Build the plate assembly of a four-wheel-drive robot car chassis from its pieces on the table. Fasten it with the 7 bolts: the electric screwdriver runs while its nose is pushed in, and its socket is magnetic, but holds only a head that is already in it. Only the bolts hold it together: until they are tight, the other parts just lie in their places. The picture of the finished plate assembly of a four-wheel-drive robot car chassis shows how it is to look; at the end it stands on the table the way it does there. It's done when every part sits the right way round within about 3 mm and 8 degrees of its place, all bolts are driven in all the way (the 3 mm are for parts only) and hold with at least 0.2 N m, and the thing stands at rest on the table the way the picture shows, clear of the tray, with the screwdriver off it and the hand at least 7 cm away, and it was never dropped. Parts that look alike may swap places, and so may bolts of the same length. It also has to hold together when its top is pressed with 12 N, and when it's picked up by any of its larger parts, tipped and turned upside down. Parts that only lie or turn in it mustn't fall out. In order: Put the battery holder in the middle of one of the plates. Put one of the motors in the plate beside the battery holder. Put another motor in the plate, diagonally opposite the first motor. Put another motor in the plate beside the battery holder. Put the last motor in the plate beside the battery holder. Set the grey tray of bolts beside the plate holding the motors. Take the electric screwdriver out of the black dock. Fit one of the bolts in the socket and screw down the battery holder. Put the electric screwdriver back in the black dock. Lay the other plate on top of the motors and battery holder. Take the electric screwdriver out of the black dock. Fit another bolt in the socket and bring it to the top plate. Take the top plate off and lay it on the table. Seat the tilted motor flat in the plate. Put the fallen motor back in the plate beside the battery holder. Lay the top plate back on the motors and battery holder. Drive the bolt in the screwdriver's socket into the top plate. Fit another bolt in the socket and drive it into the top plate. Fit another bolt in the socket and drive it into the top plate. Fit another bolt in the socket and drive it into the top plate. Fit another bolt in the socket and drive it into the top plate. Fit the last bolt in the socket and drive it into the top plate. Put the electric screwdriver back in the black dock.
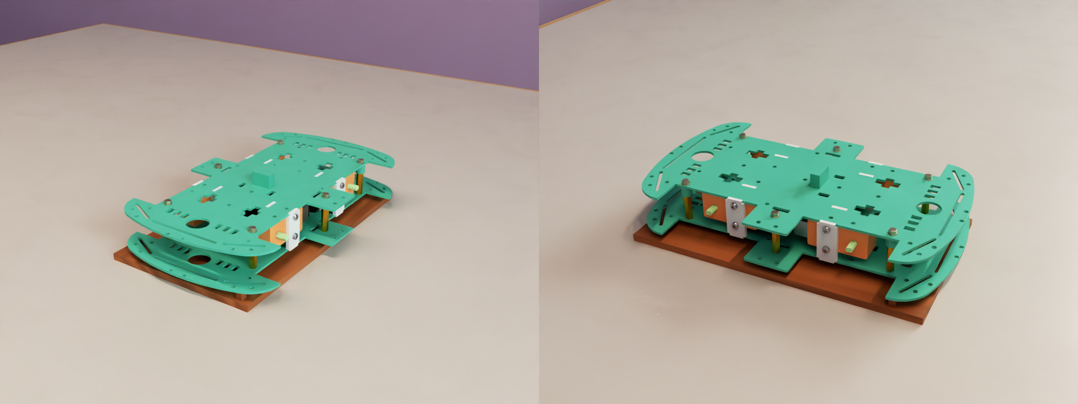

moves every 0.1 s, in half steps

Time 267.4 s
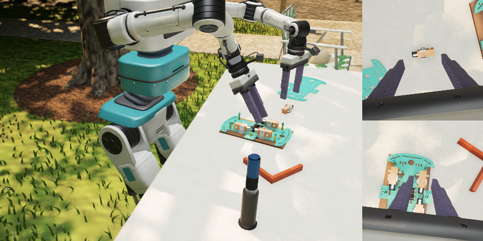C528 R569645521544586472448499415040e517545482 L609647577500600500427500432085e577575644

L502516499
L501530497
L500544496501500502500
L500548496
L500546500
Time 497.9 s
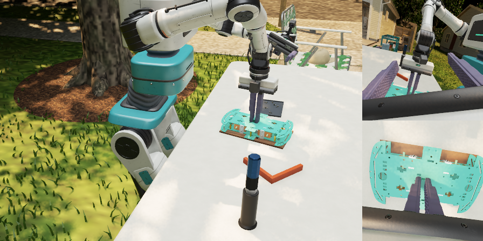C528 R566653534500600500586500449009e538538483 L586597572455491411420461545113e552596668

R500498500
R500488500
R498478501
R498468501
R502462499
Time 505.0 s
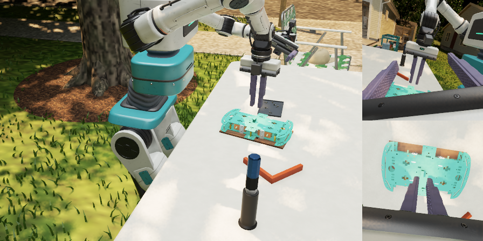C528 R566637533500600500586500449017e533529479 L586598572455492411419462545113e552596668

R494472475500512500540 L501506502511500476500
R490462462500516500540 L501512502515502464460
R486454449500520500540 L502518503519504452460
R486450438500522500500 L503522505524506444460
R485452429500522500500 L505528508525510443462e510460508
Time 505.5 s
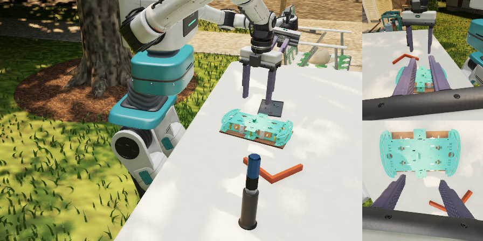C528 R563626521501600500576500436076e524522468 L586601573455523414411488543029e553589671

R485458424499522503500 L506534510525514443500
R485462422499520503500e446500438 L508540512526518445500
R482462421498520501500e441512434 L509546511528520447500
R481466419498520501500e440522432 L510550512528524447500
R483468418498518501500 L510556515529528448500
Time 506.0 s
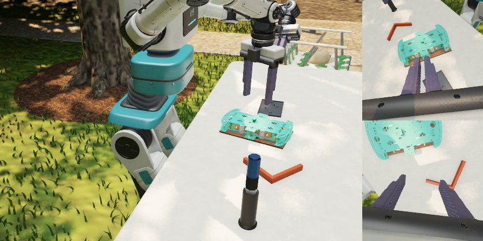C528 R558615500500600501562500421076e507523450 L588613576465565433423520560010e557582670

R485474417498518501500e442524447 L510562515531530452500
R486478416498518501500e444536450 L508570516533532455500
R487482413498518501500 L507576515533534459500
R485482414498518501500e446536461 L510580515534536461500
R484482415498518501500 L511582514537538465500
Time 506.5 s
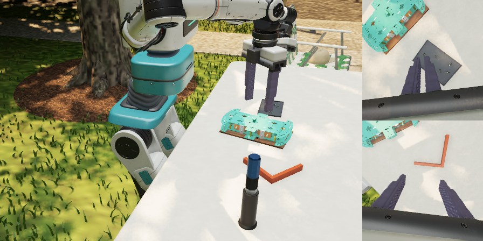C528 R553608474500600500546500411076e490532437 L591636581484594471461521590010e562582664

R481486412498518501500 L510584515537538469500
R480488413498518501500 L509578513531532475500
R480486413498520501500e453536478 L508566512528526480500
R481488412498520501500 L505548508521520484500
R481492412498520501500 L503530505512512490500
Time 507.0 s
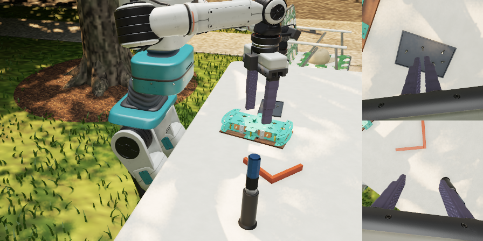C528 R548605449500600501528501404076e477541430 L593653584499600499489501599010e566586655

R484494415498520501500 L502514503505506497500
R486496419500520500500 L501504502
R485500417498524501500
R482502416498526501500
R482504424497524499500
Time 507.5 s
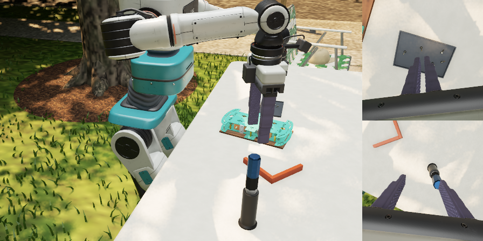C528 R543604426500600501506501400076e470546428 L593655584500600500490500600010e566587654

R486506433497524499500
R489506450498520501500
R494504468498512501500
R497502485497506499500
R500502496
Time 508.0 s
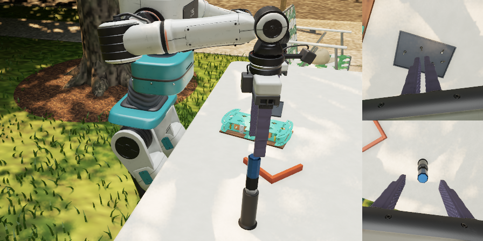C528 R541606416500600500493500400076e468548428 L593654584500600500490500600010e566587654

R502500499500500500500
hold
hold
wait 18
R498502501500500500476
R498508501
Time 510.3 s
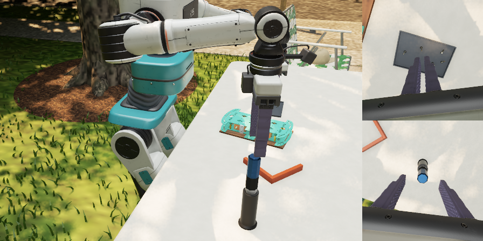C528 R541606416500600500494500400076e468548428 L593654584500600500490500600010e566587654

R500518500501498497500
R500536500
R501552502501496497500
R500562500
R499568498
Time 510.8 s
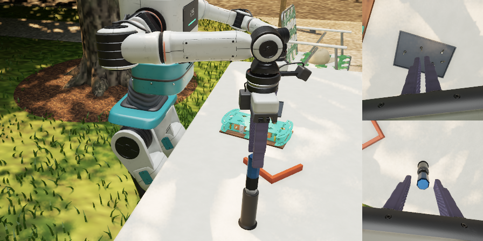C528 R541617417501600500496500400052e466552427 L593654584500600500490500600010e566587654

R497570499
R497566499
R499556498499500498500
R502544499
R503528501
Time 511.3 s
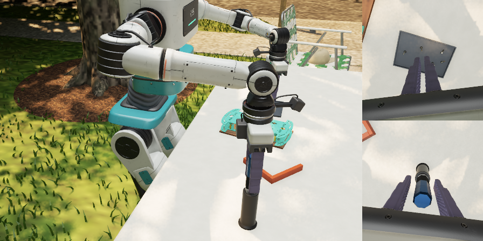C528 R541633416501600500496500400052e466556427 L593654584500600500490500600010e566587654

R503516501
hold
hold
R500500500500500500460
R500500500500500500460
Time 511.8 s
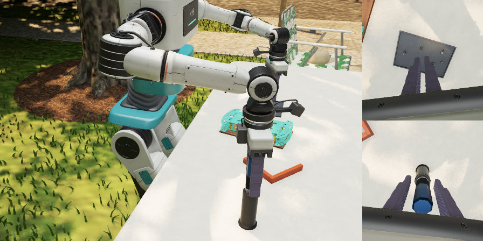C528 R541636416502600500496500400051e467556427 L593654584500600500490500600010e566587654

R500500500500500500460
R498500501500500500460
R498500501500500500490
R498500501500500500490
R498500501500500500490
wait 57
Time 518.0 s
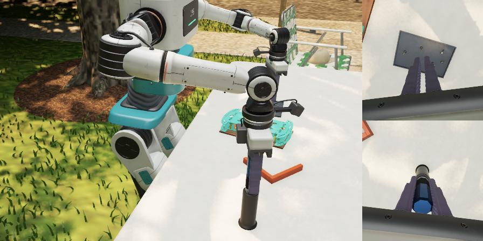C528 R541636416502600500496500400028e466556427 L593654584500600500490500600010e566587654

L497504499
L494510499
L493520500
L491530501
L491532501
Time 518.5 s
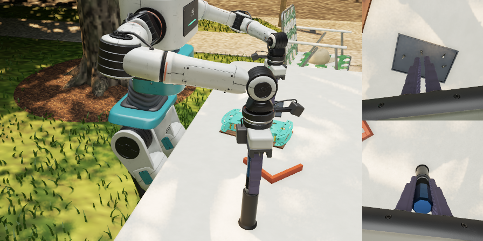C528 R541636416502600500496500400028e466556427 L592659584500600500490500600010e566588654

L494526499500498500500
L497520499
L498516501
L500512500
L500506500
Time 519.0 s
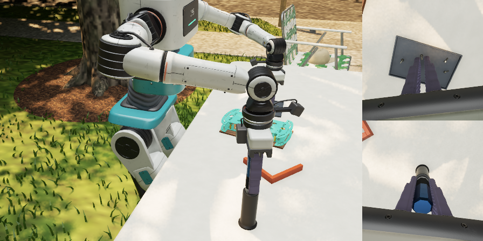C528 R541636416502600500496500400028e466556427 L591664584500600500489500599010e565590654

L500502500
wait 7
L500502500500500500491
hold
hold
hold
hold
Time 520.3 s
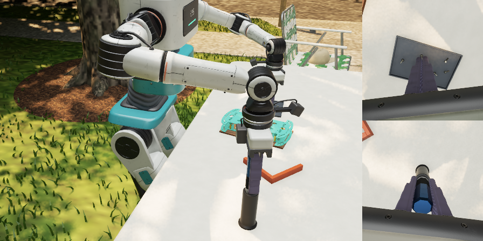C528 R541636416502600500496500400028e466556427 L591664584500600500489500599002e565591654

hold
hold
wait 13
R498498501 L499498503
R498496501501500502500 L498494501
R498486501 L500484500498496501500
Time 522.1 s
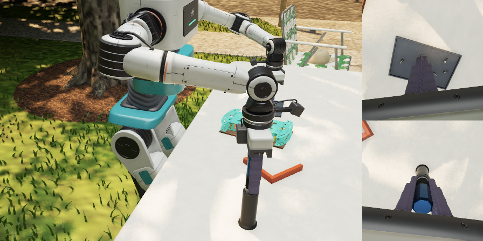C528 R541636416502600500496500400028e466556427 L591664584500600500489500599002e565590654

R501472502500500504500 L500478500494490502500
R503456501 L500476500487478506500
R504442500 L501476502482464509500
R502428499 L502480503476452515500
R502418499 L505484504471444518500
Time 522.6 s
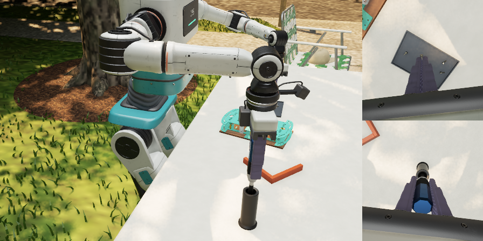C528 R541625416500600500496500400028e467554427 L591658584496599489468510594002e561589661

R502416503 L506488506470440524500
R504418509501500502500 L507490507472442527500
R506428520504502500500 L507490507472442530500
R513444535508502497500 L507492507474444533500
R516462554511502498500 L507496507477450534500
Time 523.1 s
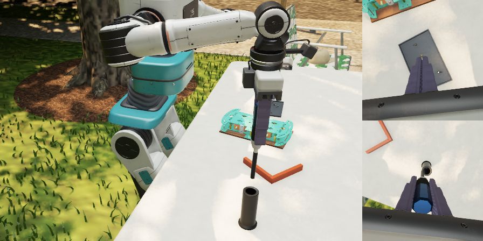C528 R543603421501600503495503400028e469549428 L593655586486588455416514553002e552589672

R522478571513504499500 L507498503480458532500
R524490582513506499500 L504498502485468524500
R526494585514506496500 L501498502489480516500
R525496586514504496500e514488503 L500500500494490509500
R526496585512504497500
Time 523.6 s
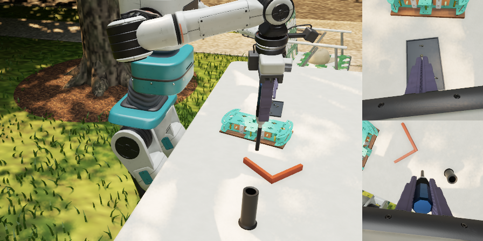C528 R550599443504599515491515402028e473547428 L594654586483578439404500527002e549590674

R527496587512504497500 L500500500
R527496590512502497500
R527498590511502498500
R528500589511504498500e531484508
R528504589511504498500
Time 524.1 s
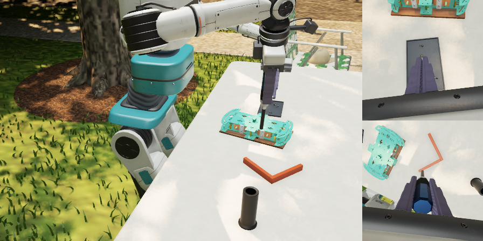C528 R557599468506597525488525404028e481543430 L594654586483578439404500527002e549590674

R530504588511504498500
R529504586511504498500
R529506586512502497500e537488514
R529506586511502495500
R529506586511504498500
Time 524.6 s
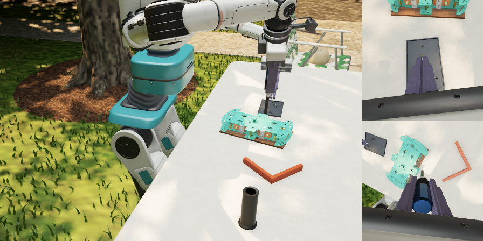C528 R565601492509594534486535407028e493540434 L594654586483578439404500527002e549590674

R529506586511504498500
R530506583511502498500
R530510583511502498500e546494527
R530512583511504498500
R528514584511504498500
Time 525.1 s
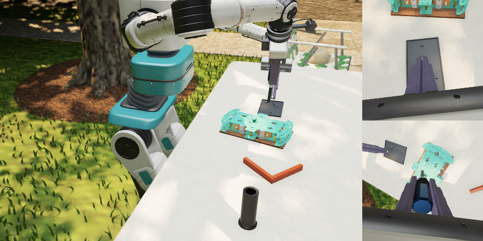C528 R573604516511590542483543412028e507539441 L594654586483578439404500527002e549590675

R531514585511504498500
R531514585512504497500
R527514587512504497500
R525518586512504497500
R524522582515504497500e543514537
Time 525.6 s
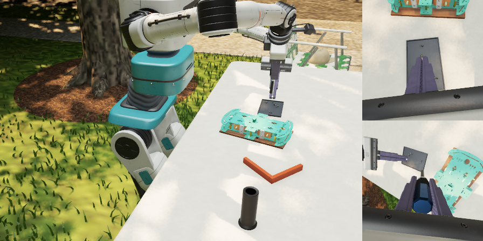C528 R580608538514585550481552417028e521541452 L594654586483578439404500527002e549590675

R525528576515504497500
R524534570515504497500
R520538561512504497500
R516540551508502497500
R514538541504502500500
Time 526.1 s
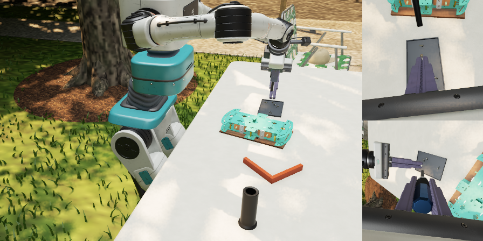C528 R587619559517578560479562425028e531548461 L594654586483578439404500527002e549590674

R512534530
R510524520
R505516511
R503508505
hold
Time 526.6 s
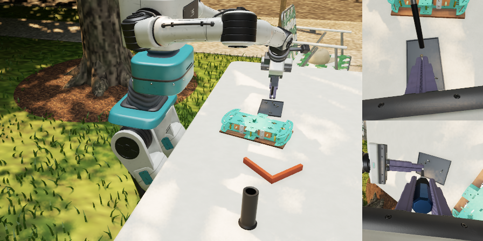C528 R589626565517578561479563425028e534552466 L594654586483578439404500527002e549590674

hold
hold
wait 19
R501502502503512508500
R504510507507534522500
R504514509509548532500
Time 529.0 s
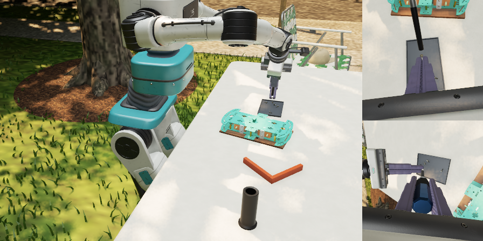C528 R589626565518578561470563428028e535551467 L594654586483578439404500527002e549590674

R503510508509550537500
R502508506509536530500
R503506505504516514500
R500504504497490492500
R499500503491460468500
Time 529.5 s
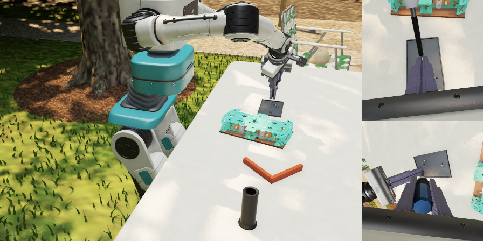C528 R590629567518578560440557444028e536549470 L594654587483578440404500527002e549590674

R500500500487440451500
R500500500485434448500
R501500502484432446500
R502500503484430446500
R501498502492462469500
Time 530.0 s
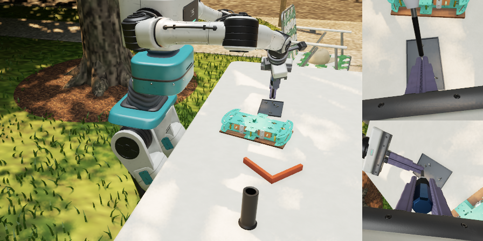C528 R590629567518578560516558420028e536556468 L594654586483578439404500527002e549590674

R501498502506520513500
R501498502515558545500
R501498502517570556500e504468514
R498498501516572554500
R496500498516570554500
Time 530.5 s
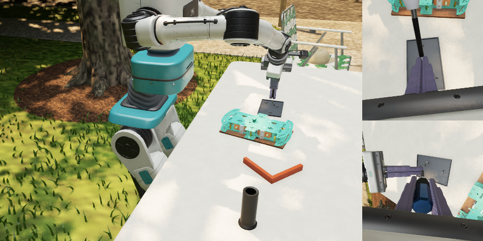C528 R590629567519578560459561433028e536550470 L594654587483578439404500527001e549590674

R498502497509538530500
R501500497497480485500
R502498499487442454500
R503498501486430445500
R504496502486430445500
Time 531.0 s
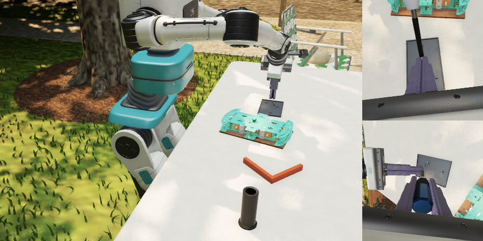C528 R590630567519578560482563425028e536553468 L594654586483578439404500527001e549590674

R503494505486432445500
R499494506491462468500
R498498504504516509500
R497502499513552539500
R501504497517562549500
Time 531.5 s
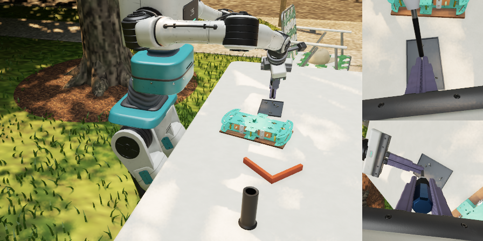C528 R590629568519578560496562422028e536554468 L594654587483578439404500527001e549590674

R502502499513544535500
R501502502503510508500 L499498498
R500498500497490492500
R499496498
R499496498
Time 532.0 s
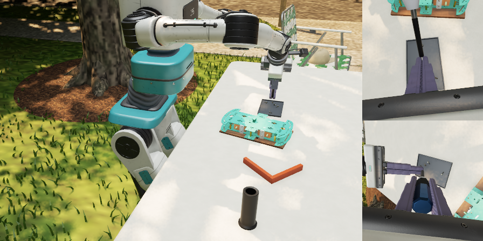C528 R590629567519578560478563426028e536554468 L594654586483578439404500527002e549590674

R499498498
hold
hold
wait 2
R500500500
R501502502 L500502500500500500514
